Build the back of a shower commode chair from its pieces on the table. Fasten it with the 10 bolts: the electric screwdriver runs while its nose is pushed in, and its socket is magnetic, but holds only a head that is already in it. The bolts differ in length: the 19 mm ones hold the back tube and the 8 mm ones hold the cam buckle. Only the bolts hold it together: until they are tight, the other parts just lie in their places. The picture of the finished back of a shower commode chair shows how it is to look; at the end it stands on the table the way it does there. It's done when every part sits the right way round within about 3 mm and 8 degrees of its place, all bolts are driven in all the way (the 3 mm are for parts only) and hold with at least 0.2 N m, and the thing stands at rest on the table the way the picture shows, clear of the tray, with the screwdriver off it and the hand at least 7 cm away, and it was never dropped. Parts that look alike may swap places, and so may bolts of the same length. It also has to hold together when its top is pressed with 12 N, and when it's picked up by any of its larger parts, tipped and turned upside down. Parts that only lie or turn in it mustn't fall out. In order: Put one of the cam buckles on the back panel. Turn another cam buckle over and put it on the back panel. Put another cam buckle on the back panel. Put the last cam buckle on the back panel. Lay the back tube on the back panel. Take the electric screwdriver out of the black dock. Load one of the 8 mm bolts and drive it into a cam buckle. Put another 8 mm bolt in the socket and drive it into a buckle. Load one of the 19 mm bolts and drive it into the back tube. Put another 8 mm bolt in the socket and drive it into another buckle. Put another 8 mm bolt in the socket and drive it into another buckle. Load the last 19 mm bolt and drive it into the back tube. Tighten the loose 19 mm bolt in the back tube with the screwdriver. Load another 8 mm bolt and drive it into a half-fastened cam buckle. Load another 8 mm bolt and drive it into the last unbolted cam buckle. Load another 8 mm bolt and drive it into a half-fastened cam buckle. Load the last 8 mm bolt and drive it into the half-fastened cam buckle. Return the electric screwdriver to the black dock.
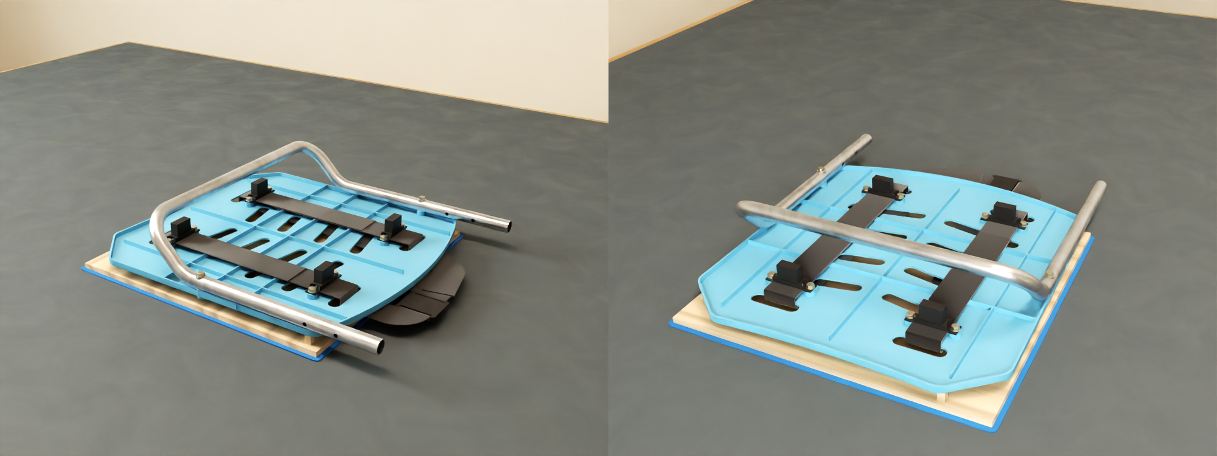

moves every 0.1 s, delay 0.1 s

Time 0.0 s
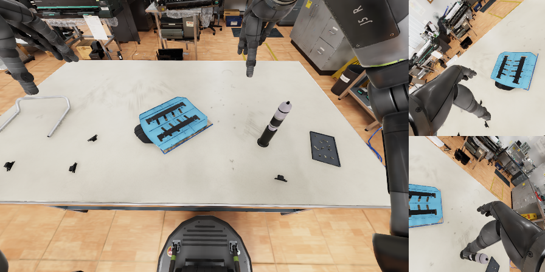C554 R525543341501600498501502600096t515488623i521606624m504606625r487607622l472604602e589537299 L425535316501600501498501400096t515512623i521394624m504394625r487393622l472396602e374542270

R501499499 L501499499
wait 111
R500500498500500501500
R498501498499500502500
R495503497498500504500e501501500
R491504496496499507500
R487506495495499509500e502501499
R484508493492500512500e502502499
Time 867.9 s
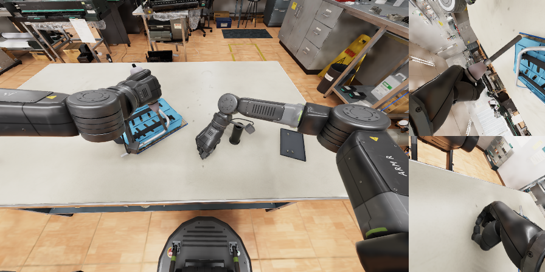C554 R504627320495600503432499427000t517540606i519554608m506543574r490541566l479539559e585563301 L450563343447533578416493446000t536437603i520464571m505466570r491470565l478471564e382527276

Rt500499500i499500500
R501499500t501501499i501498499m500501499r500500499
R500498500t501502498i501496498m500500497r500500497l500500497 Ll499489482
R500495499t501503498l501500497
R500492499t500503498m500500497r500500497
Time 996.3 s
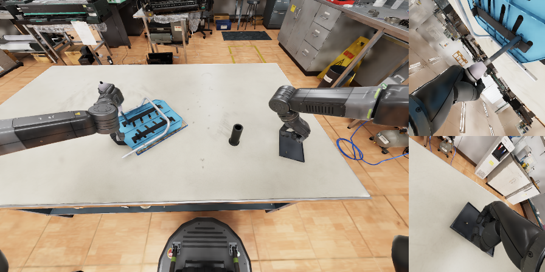C553 R592623339499600494597499476001t518536606i518559608m507544574r490540566l479539559e606539290 L396587365413512547452486413000t536437603i520464570m505466570r491469565l478471564e374548272

hold
hold
hold
hold
hold
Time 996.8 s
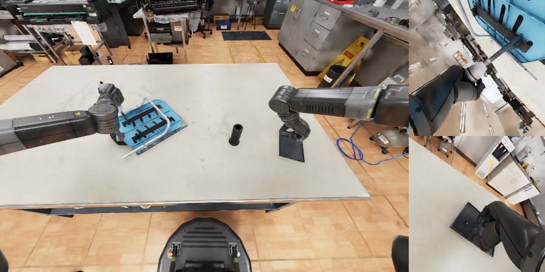C553 R592623339499600494597499476001t518536606i518559608m507544574r490540566l479539559e606539290 L396587365413512547452486413000t536437603i520464570m505466570r491469565l478471564e374548272

Ll500488484
hold
hold
hold
R500499500 Lm500488489
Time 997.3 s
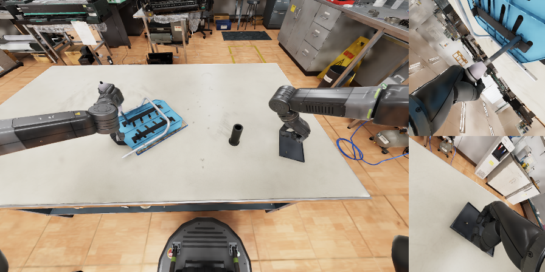C553 R592623339499600494597499476001t518536606i518559608m507544574r490540566l479539559e606539290 L396587365413512547452486413000t536437603i520464570m505466570r491469565l479471564e374548272

R502501504500499500500
R503503510500497500500
R505505514500495500500 Lr498488488
R505506515500494500500
R504506511500495500500
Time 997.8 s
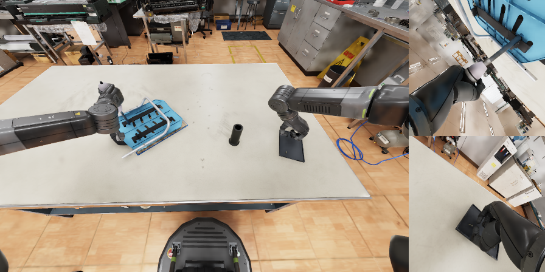C553 R593625344499600493598499482001t518536606i518559608m507544574r490540566l479539559e604541291 L396587365413512547452486413000t536437603i520464570m506466570r491469565l479471564e374548272

R502506505
R501504501
R500503499
R500503499 Ll499489484
R500503499
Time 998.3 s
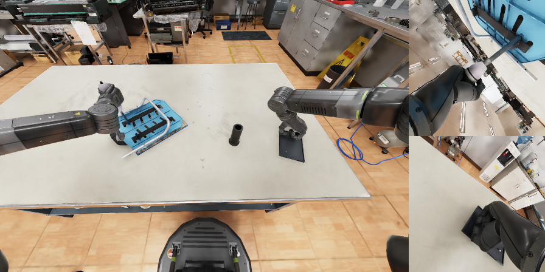C553 R594627345499600493599499484001t518536606i518559608m507544574r490540566l479539559e603542292 L396587365413512547452486413000t536437603i520464570m506466570r491469565l479471564e374548272

Re501505499 Li501490485
hold
Ri500499500
Rt500503499i500497499m500500498r500501499l500500499
R500497499t501505498i501495498m500500497r500500497l501500497
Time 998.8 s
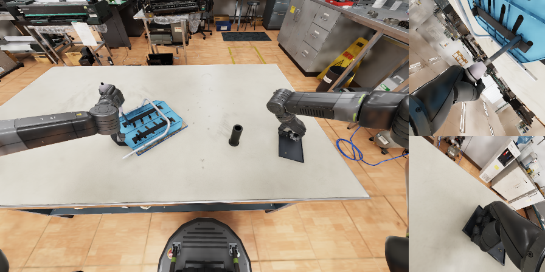C553 R594629346499600494599500484000t518536606i518558607m507544574r490540566l479539559e604544292 L396587366412512547452486413000t536437603i520464570m506466570r491469565l478471564e375548272

R500500499t500499500i500501500m499500500r500500499l501500500
Rt500498501r500500501l500500502
Rl500500502
R500499499i500501501m500500501
Rt500498501 Lr499487489
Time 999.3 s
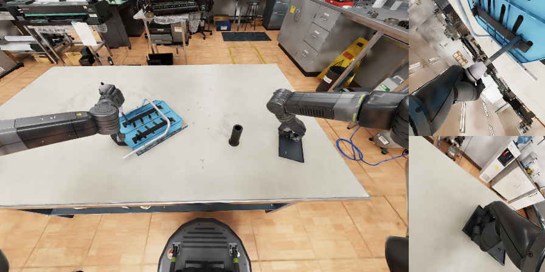C553 R594629346499600493599499484000t518537606i519558607m506544574r490540566l479539559e604544292 L396587366413512547452486413000t536437603i520464570m506466570r491469565l478471564e375548272

hold
R500501499i499500501
Rt499499501
hold
hold
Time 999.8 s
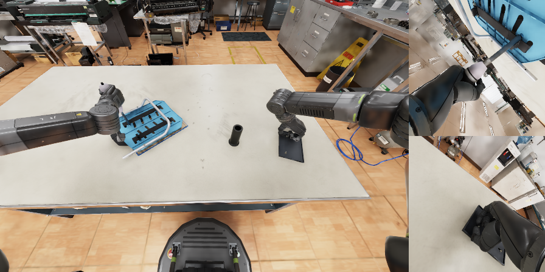C553 R594629346500600494599499484000t518536606i518558608m506544574r490540566l479539559e604544292 L396587366413512547452486413000t536437603i520464570m506466570r491469565l478471564e375548273

hold
hold
hold
hold
hold
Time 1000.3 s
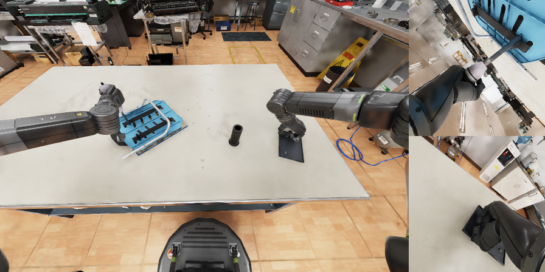C553 R594628346500600494599499484000t517536606i518558608m506544574r490540566l479539559e604544292 L396587366413512547452487413000t536437603i520464570m506466570r491469565l478471564e375548273

Rt500498500
Rt500504500i500495500
hold
Ll500488484
Rt500503500i500496500
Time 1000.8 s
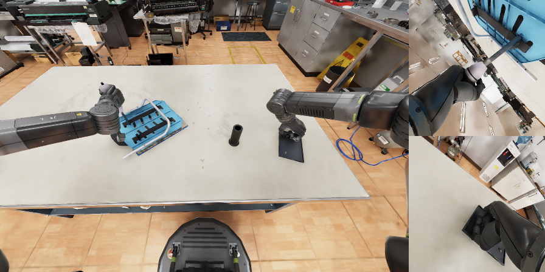C553 R594629346500600494599499484000t517539606i519554607m506544574r490540566l479539559e604544292 L396587366413512547452486413000t536437603i520464570m506466570r491469565l478471564e375548273

R500500499t500503500
R500498499t500499500i500500501 Lr498488488
R500496499t501501498i501498498m500500499r500500499l500500499
R500494499t501503497i501497497m500500497r500500497l500500497
R500493500t501504498i501496498
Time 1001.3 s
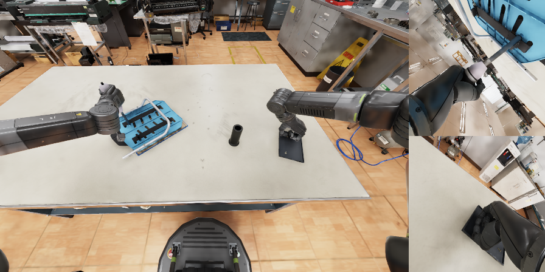C553 R594627346499600493599499484000t518540606i519553607m506544573r490540564l479539558e604544292 L396587366413512547452486414000t536437603i520464570m506466570r491469565l479471564e375548272

Rm500500497r500500497l501500497 Lm499488489
Rt500504499m500500497r500500497
Ri500496498m500500497l500501498
Rm500500497r500500497l500500498
Rm500500497l500501498
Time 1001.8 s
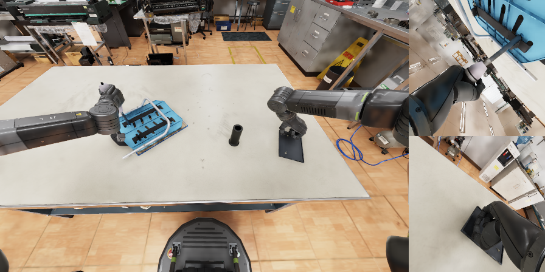C553 R594627346499600493599499484000t518540606i519553608m506544568r490540560l479540554e604544292 L396587366413512547452486413000t536437603i520464570m505466570r491469565l479471564e375548272

Rm500500497r500501498l500501498 Lm500488489r499487488
Rm500501498 Ll499489484
Rr499501499l500501499
Rr499501499
hold
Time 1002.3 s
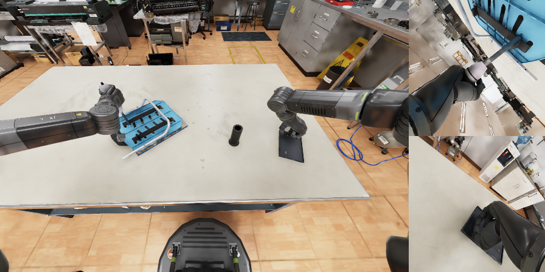C553 R594627346499600493599499484000t518540606i519553608m506545565r490541558l478541552e604544292 L396587366413512547452486413000t536437603i520464570m505466570r491469565l478471564e375548272

hold
Rr500501500
hold
hold
hold
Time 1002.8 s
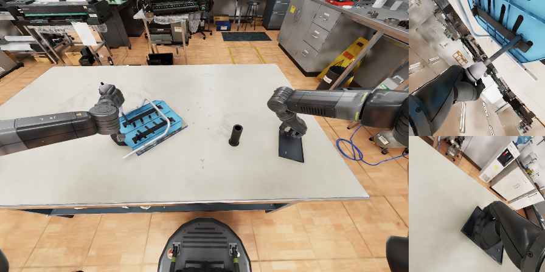C553 R594627346499600493599499484000t518540606i519553608m506545565r490542557l478541552e604544292 L396587366413512547452486413000t536437603i520464570m505466570r491469565l478471564e375548272

hold
hold
hold
hold
hold
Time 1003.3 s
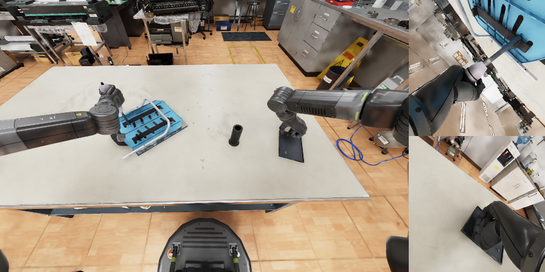C553 R594627346499600493599499484000t518540606i519553608m506545565r490542558l478541552e604544292 L396587366413512547452486413000t536437603i520464570m505466570r491469565l478471564e375548272

hold
hold
hold
hold
hold
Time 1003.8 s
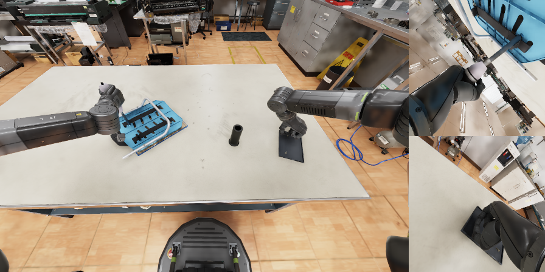C553 R594627346499600493599499484000t518540606i519553608m506545565r490542558l478541552e604544292 L396587366413512547452486413000t536437603i520464570m505466570r491469565l478471564e375548272

Lm500488489
hold
hold
hold
hold
